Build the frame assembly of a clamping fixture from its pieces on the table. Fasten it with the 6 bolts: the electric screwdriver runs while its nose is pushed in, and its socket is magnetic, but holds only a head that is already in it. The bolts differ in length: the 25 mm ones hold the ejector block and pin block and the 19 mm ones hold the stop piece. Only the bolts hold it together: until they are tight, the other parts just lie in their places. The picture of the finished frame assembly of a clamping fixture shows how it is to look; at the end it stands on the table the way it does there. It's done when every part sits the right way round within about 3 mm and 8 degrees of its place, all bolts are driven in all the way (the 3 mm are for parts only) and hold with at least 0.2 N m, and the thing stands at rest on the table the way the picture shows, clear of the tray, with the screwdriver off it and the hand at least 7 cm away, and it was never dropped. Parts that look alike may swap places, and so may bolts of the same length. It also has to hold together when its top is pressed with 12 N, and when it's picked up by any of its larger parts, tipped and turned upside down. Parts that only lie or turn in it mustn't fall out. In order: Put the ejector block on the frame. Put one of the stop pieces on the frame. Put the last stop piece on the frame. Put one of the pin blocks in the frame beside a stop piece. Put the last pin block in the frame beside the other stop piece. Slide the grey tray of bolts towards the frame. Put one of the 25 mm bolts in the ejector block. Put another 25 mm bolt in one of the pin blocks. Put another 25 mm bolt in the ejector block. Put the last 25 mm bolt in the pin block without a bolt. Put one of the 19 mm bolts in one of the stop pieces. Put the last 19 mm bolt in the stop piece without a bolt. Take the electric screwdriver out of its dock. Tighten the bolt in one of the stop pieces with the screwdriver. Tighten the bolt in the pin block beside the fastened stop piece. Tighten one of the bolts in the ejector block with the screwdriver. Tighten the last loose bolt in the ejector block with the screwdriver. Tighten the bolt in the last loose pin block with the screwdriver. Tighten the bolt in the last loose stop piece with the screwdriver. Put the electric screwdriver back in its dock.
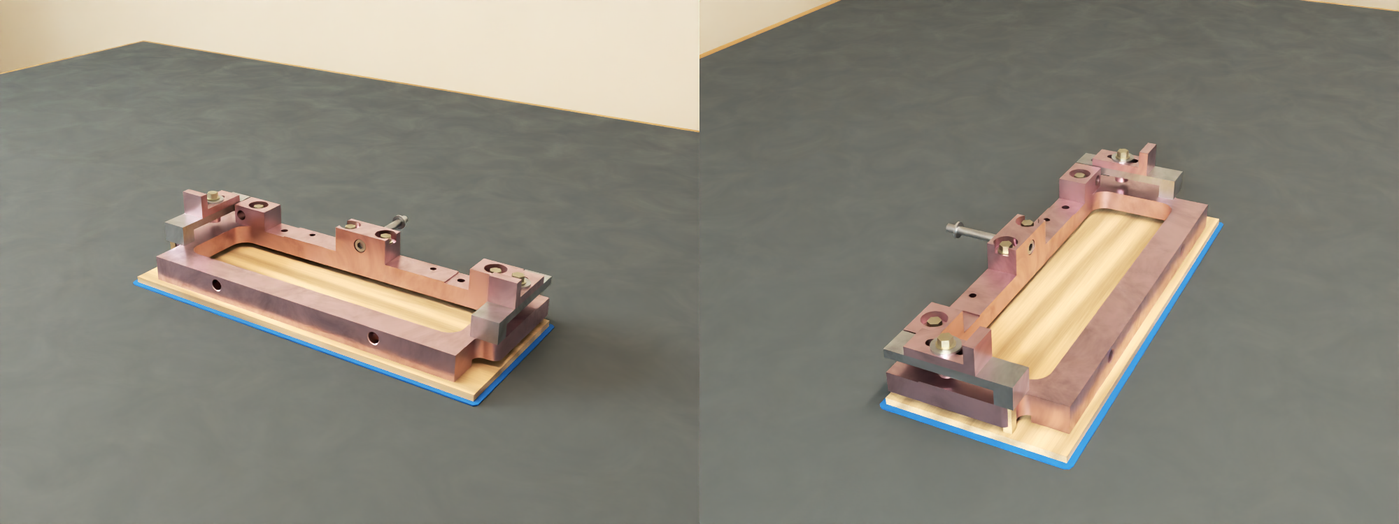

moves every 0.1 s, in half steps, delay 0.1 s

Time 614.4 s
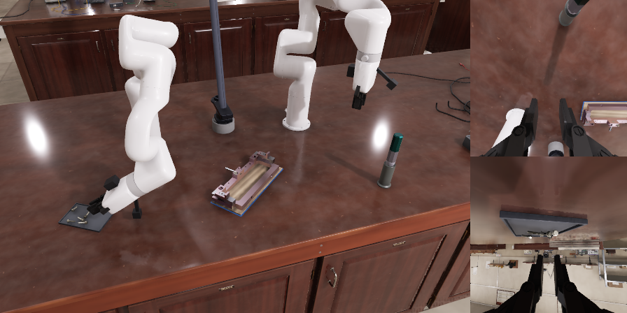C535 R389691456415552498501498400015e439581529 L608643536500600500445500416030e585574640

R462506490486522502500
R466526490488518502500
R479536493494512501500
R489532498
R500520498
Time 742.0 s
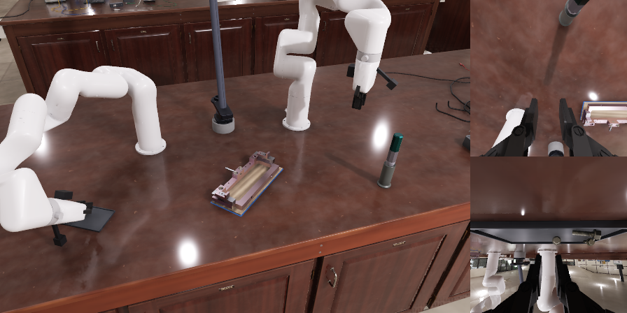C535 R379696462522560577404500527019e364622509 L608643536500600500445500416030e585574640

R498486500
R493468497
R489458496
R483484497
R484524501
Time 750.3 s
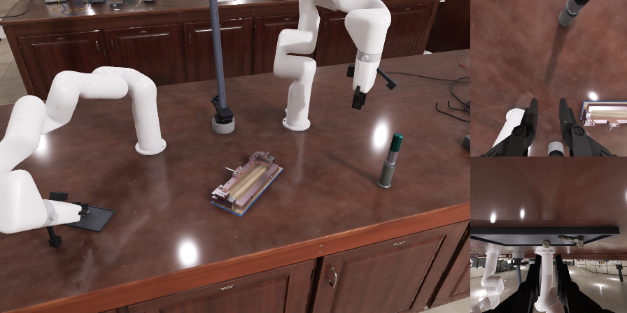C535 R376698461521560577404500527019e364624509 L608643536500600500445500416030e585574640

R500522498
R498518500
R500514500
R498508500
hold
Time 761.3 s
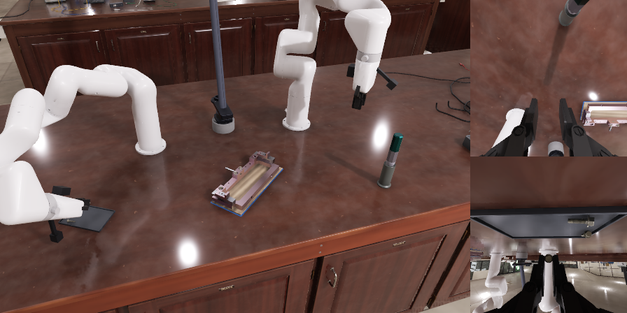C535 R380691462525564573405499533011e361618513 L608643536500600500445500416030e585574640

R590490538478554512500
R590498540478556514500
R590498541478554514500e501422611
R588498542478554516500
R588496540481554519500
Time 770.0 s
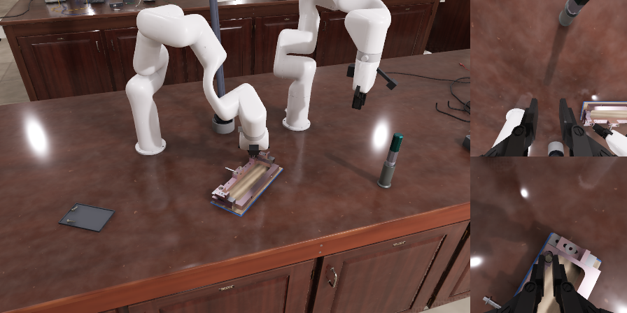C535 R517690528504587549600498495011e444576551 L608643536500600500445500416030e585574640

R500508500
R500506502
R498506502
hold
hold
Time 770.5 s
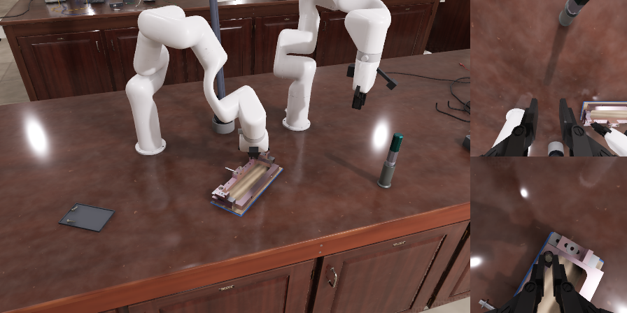C535 R517692528504587549600498495011e445576550 L608643536500600500445500416030e585574640

hold
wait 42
R500502500
R500504500
R500504500
R500504500500500500514
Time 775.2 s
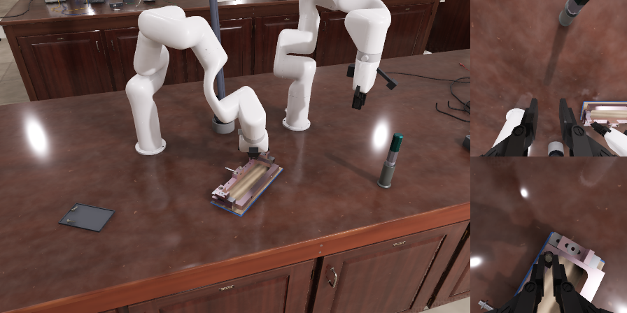C535 R516693528504587549600498495011e446576550 L608643536500600500445500416030e585574640

R500504500500500500505
hold
hold
hold
hold
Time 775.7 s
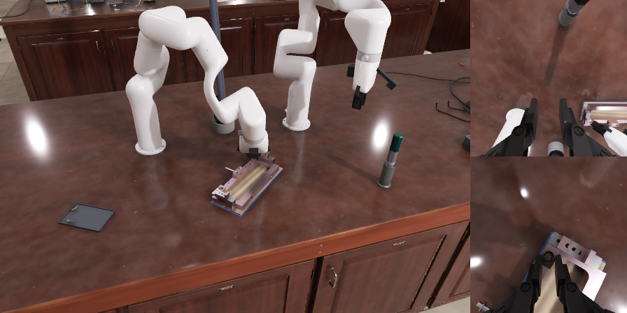C535 R516693528504587549600498495015e446577550 L608643536500600500445500416030e585574640

hold
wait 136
R500498500
R500488500
R498474500
R489450494496494499500
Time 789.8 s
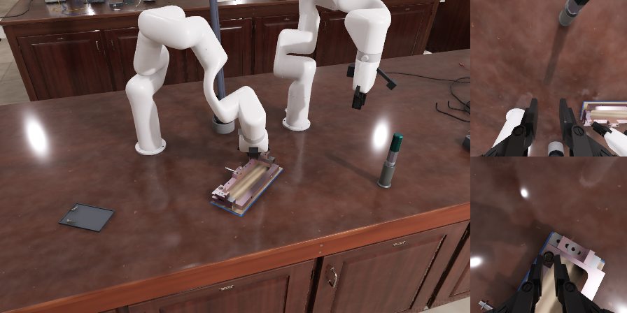C535 R516692528504587549600498495016e445576550 L608643536500600500445500416030e585574640

R474434488492488499500
R447446475485474496500
R417474465479460495500
R402494458472452493500
R400498458472450491500
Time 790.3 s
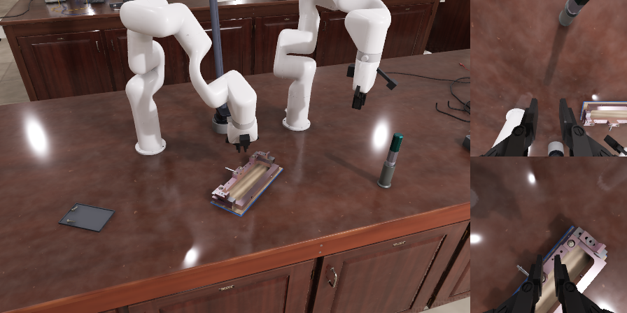C535 R503680521498593537598495518016e432570554 L608643536500600500445500416030e585574640

R395504457474450488500
R399502454475450484500
R397502455477450482500
R399502454476448480500e396504530
R401502456480448479500
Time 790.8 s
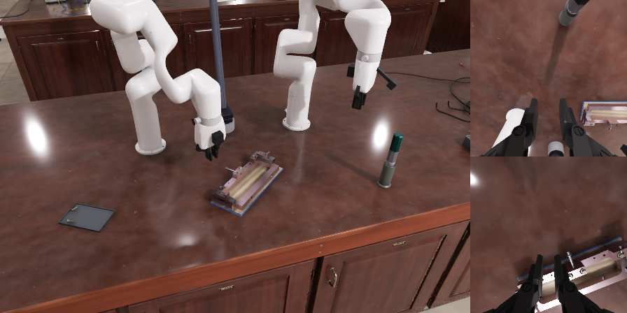C535 R476681510501599514579491561016e409566560 L608643536500600500445500416030e585574640

R402502462482450479500
R400502460485450474500
R404502461487448474500
R404500460489450473500e422534531
R404500461493450473500
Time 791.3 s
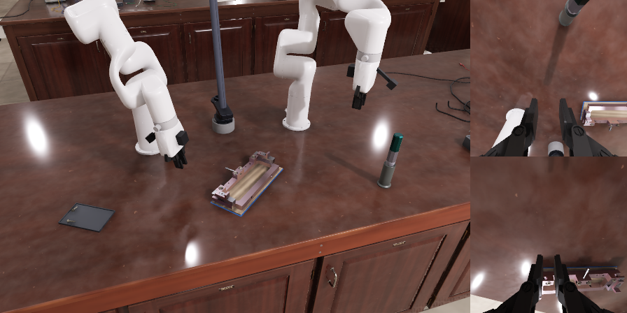C535 R450681499520598504539488591016e383572570 L608643536500600500445500416030e585574640

R404500461495450472500
R406502461497450472500
R402502462502448473500e453528472
R401500464504448473500
R403500466508448474500
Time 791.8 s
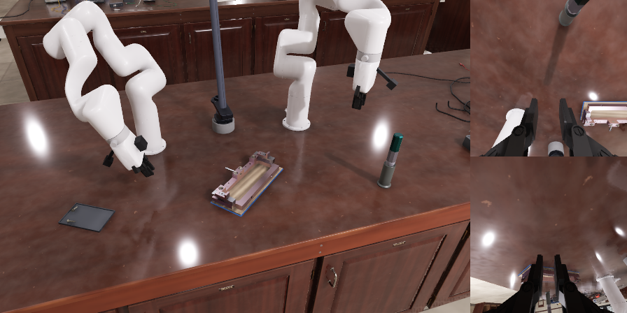C535 R424682489541590516489487599016e367580571 L608643536500600500445500416030e585574640

R403500464510448474500
R404500461512448476500
R400500460514448477500
R402500460517446479500
R404500461519448481500
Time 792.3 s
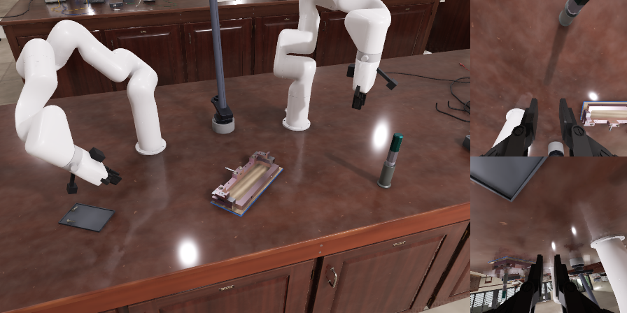C535 R398682480546576545443487581016e355593552 L608643536500600500445500416030e585574640

R404498461521446482500
R402498462522446484500
R407508463524448486500
R413522466524452488500
R441542476519462493500
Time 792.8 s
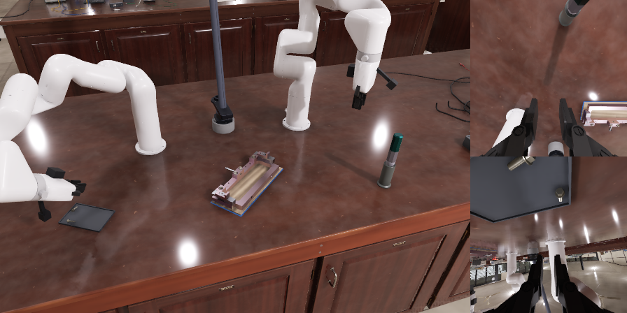C535 R372684470530558576411488544016e355614523 L608643536500600500445500416030e585574640

R466556481512478498500
R488552488504488499500
R497538494
R499516494498498502500
hold
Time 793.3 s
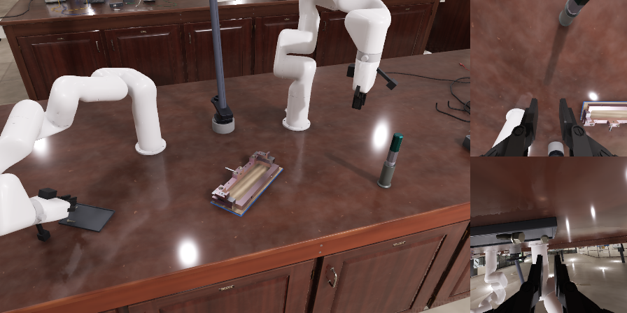C535 R365696468520551583405489530016e363628509 L608643536500600500445500416030e585574640

hold
R502498500
hold
hold
hold
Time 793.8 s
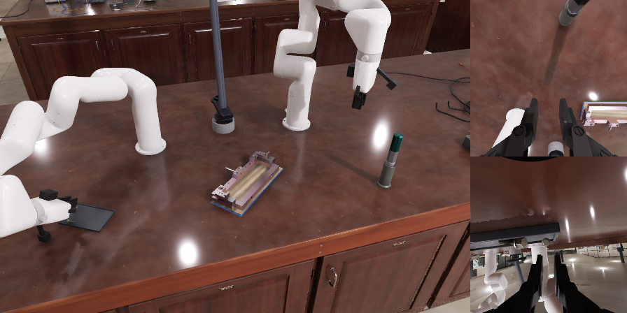C535 R365696468520551583405488529016e363629508 L608643536500600500445500416030e585574640

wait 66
R500504498
R500510498
R502516500
R500520502
R500520500
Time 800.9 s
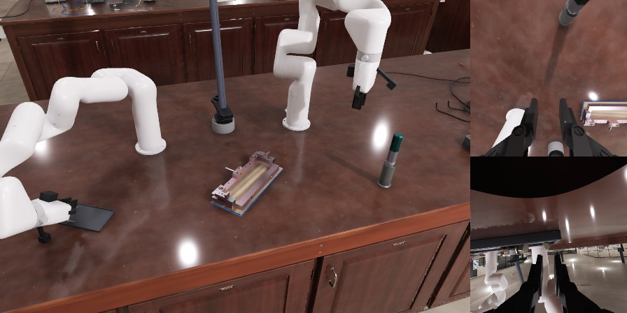C535 R365698467520552583405488530016e363630508 L608643536500600500445500416030e585574640

R500518500
R500510498
hold
R500502500500500500484
hold
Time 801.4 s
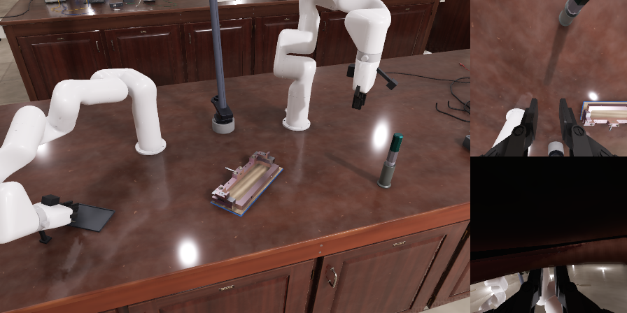C535 R365701467520551584405488530016e364632507 L608643536500600500445500416030e585574640

hold
R500502500
hold
hold
hold
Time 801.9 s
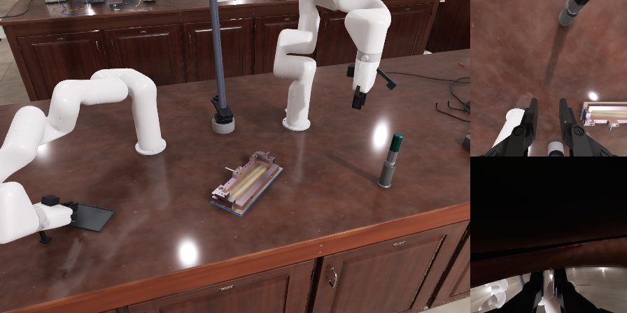C535 R365701467519551584405488529011e364632507 L608643536500600500445500416030e585574640

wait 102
R500496500
R500482500
R504460501498500500500e497466509
R513436502494498503500
R538436506487492504500
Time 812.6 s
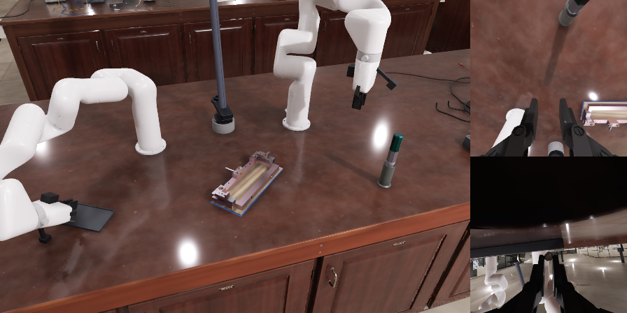C535 R366698467519552583405488529011e363629508 L608643536500600500445500416030e585574640

R568454509479486508500
R591476511473482509500
R597488512469482509500
R597494510467482508500e497440543
R597498508468482503500
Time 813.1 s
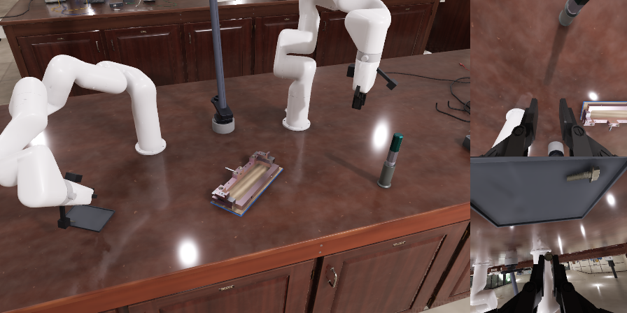C535 R384687469505568573403486520011e360611519 L608643536500600500445500416030e585574640

R596498506468480501500
R594496504466482502500
R596494506466480502500
R595492508467480499500
R597494510467480497500
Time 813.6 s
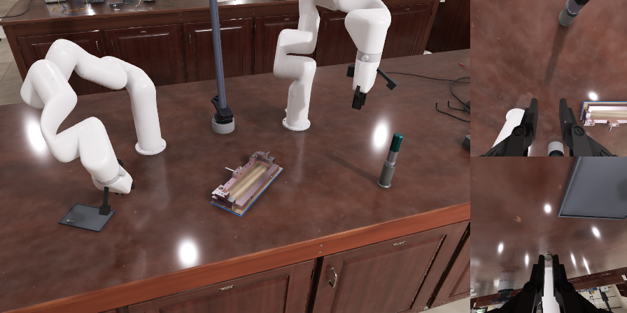C535 R409686471491586550401486506011e361601525 L608643536500600500445500416030e585574640

R595494510467480495500
R593494511468480493500
R593492511468480493500
R593492509468480493500
R595492508468478491500
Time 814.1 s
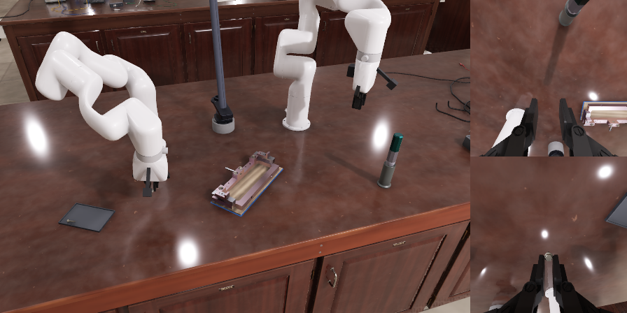C535 R434685474487597521401489491011e364596527 L608643536500600500445500416030e585574640

R596490506470478489500
R599492508469478487500
R594494506471478487500
R596494506471478487500e525494482
R594492502471478485500
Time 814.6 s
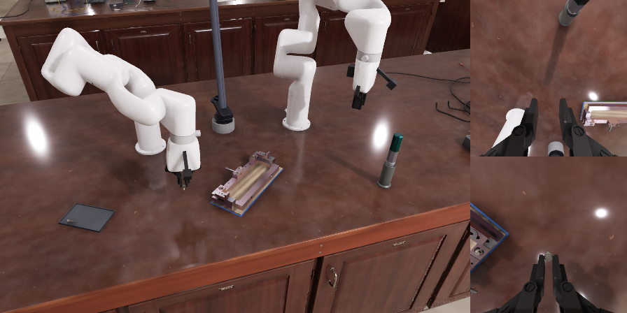C535 R460683477494600493404493473011e371592525 L608643536500600500445500416030e585574640

R594496506471478485500
R590504507475478484500
R578518505479482485500e534502472
R555526501484486489500
R527528502
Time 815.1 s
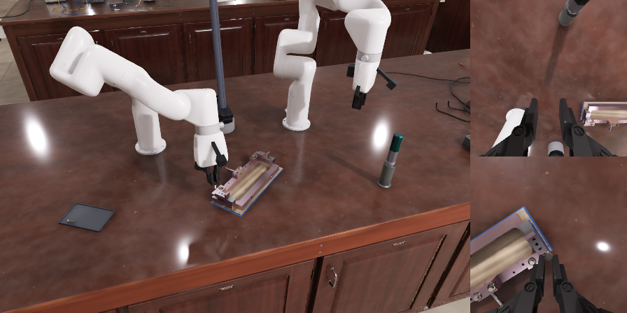C535 R483684479510595471410496457011e380590519 L608643536500600500445500416030e585574640

R506520497497498496500
hold
R499502496
hold
hold
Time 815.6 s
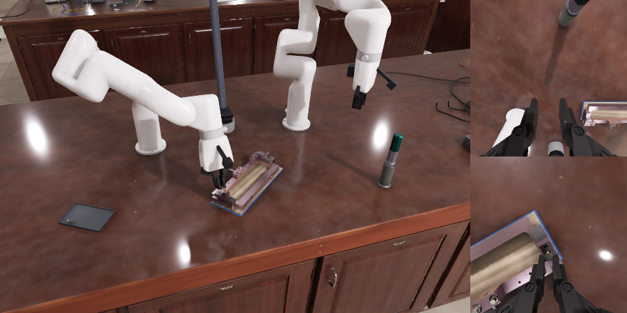C535 R487688479514594468411497454011e382591516 L608643536500600500445500416030e585574640

hold
R500500500
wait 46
R500502500
hold
R498504500
R498504500
R498506500
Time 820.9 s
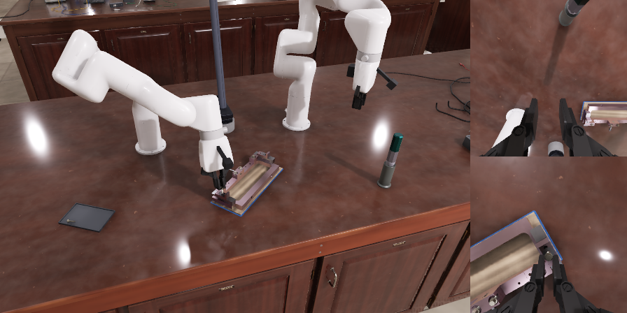C535 R487688479514594468411497454011e383591516 L608643536500600500445500416030e585574640

R500506500
R500506500
hold
hold
hold
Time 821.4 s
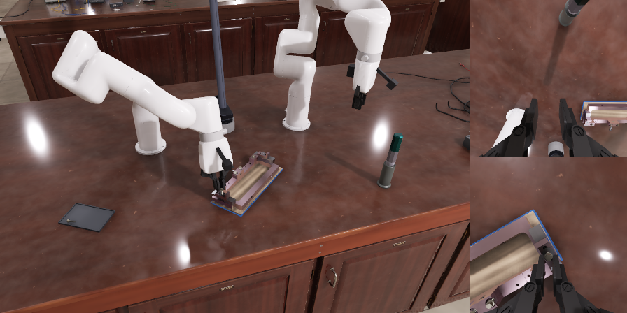C535 R486690479514594468411497454011e383592516 L608643536500600500445500416030e585574640

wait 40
R500502500
R500504500
R500506500
R500508498
R498506498500500500514
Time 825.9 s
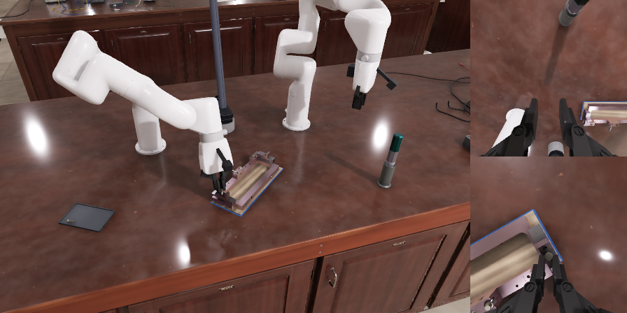C535 R486691479514594468411497454011e383592515 L608643536500600500445500416030e585574640

R498502498500500500505
hold
hold
R500500500
hold
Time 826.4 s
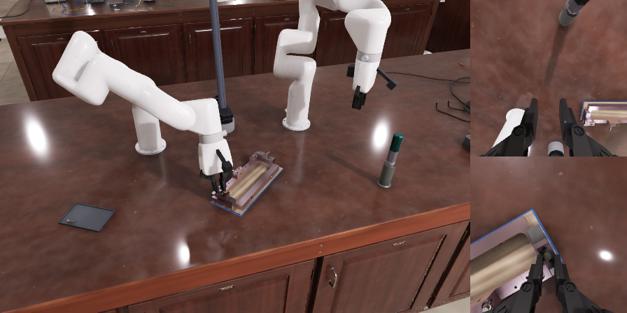C535 R486691479514594468411497454016e383592515 L608643536500600500445500416030e585574640

hold
hold
hold
hold
hold
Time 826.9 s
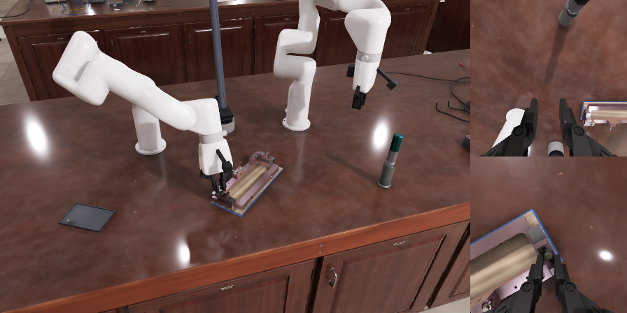C535 R486691479514594468411497454016e383592515 L608643536500600500445500416030e585574640

hold
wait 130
R500490500
R500476500500502500500
R492454499502504502500
R479438495507510503500
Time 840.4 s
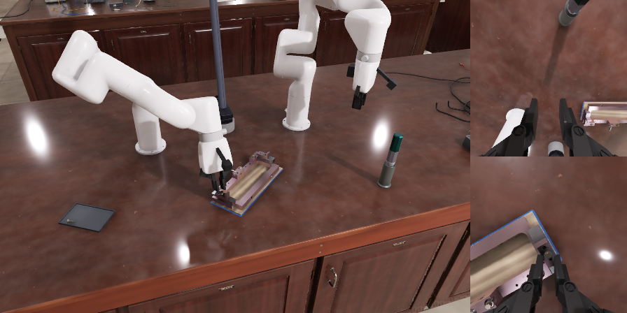C535 R486689479514594468411497455016e382591516 L608643536500600500445500416030e585574640

R447446489517522503500e455500532
R416470486527534504500
R400492483533542505500
R398498485537542502500e449522525
R396504483536544500500
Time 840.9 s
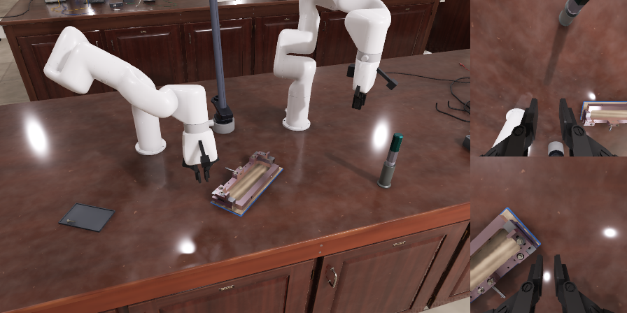C535 R470679476505598482403501476016e371591525 L608643536500600500445500416030e585574640

R395506481536544496500
R398506483535544494500e452528528
R393508482535546492500
R397504481533546488500
R395502479532546486500
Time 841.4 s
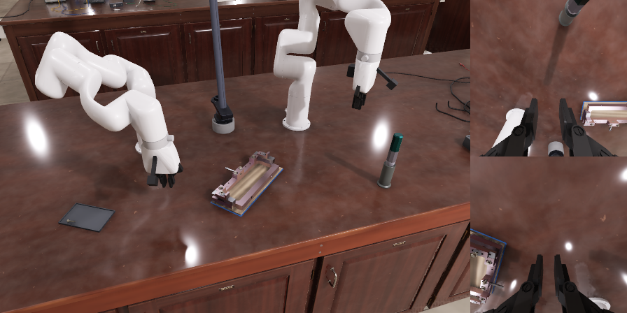C535 R443680472509599511402507517016e358598533 L608643536500600500445500416030e585574640

R393504480532546484500
R397504481529546481500
R397506481527546479500
R404506482525546478500
R405506480524546476500
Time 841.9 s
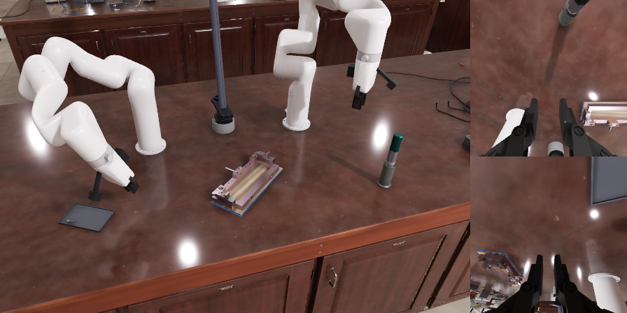C535 R415680466533590528420511558016e349606543 L608643536500600500445500416030e585574640

R401504478522546474500
R401504478518546473500
R401504476515548471500
R405504476515546469500
R407504475513544469500
